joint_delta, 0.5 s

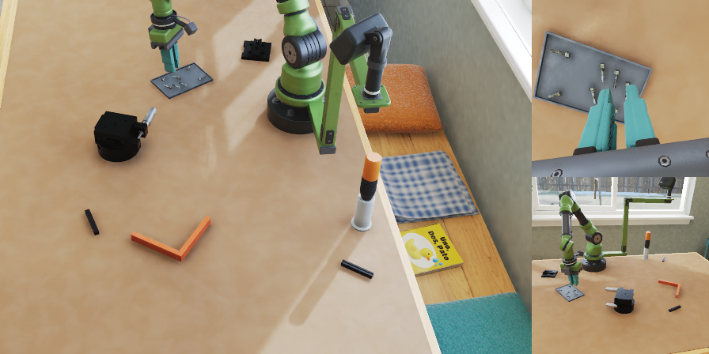R joints 64 31 47 111 -40 66 6, 329 -140 78, -10 12 -99, 50 86 5, 15. Camera 364 1585 1354, -13 -70 -70, -99 14 4

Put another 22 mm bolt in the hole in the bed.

R466506377543570378496500
